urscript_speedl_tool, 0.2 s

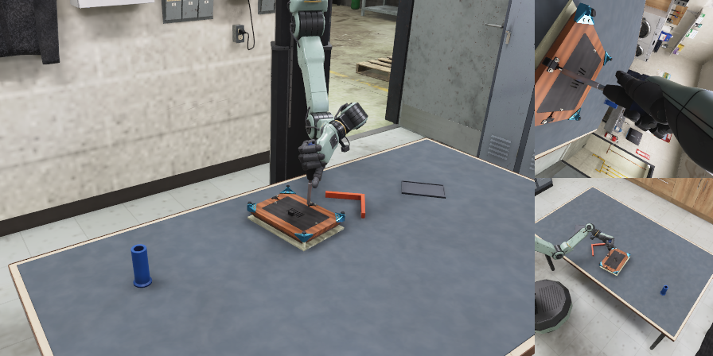R 80 649 1415, -94 35 -3, 6 8 -99, 0, tips 81 114 94, 28 40 87, 7 37 71, -16 37 60. Base. Camera 836, 0 44 90, 100 -1 0

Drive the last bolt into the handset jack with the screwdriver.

speedl(in_tool([-0.029, -0.001, -0.012, 0.00, 0.00, 0.00]), a=5)
rq_move(255)
set_thumb([0.000, 0.000, 0.000])
set_index([0.000, 0.000, 0.000])
set_middle([0.000, 0.000, 0.000])
set_ring([0.000, 0.000, 0.000])
set_base([0.000, 0.000, 0.00])
